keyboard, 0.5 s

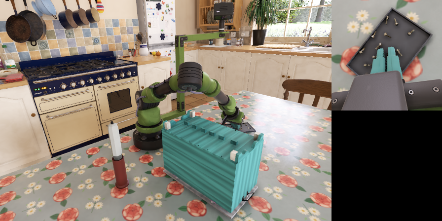R 338 478 899, 42 77 49, 76 0 -64, 7. Camera 500, -2 39 92, 100 5 0

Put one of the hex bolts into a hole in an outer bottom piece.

> d2 r19 s1 x7
